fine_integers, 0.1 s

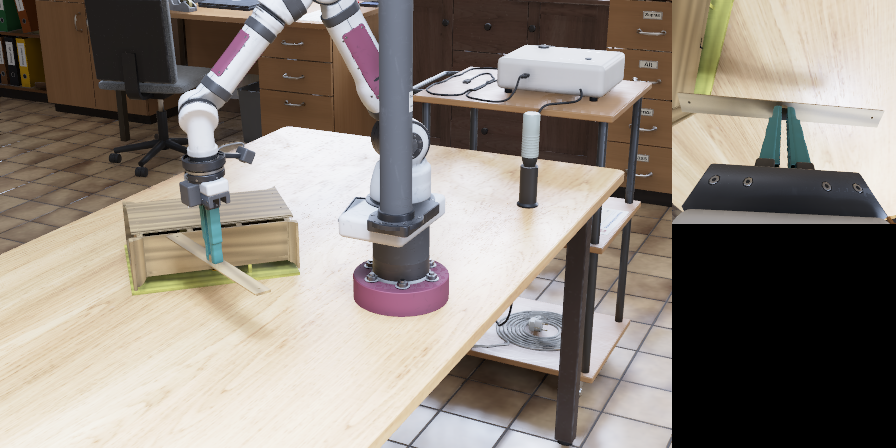R 226 239 889, -1 -5 -100, -91 42 -1, 7. Camera -715 1460 1517, 47 -81 -35, -87 -49 -2
22589,23937,88880,16726,-26171,531,669

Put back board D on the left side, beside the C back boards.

23585,22652,90098,14609,-27346,550,0
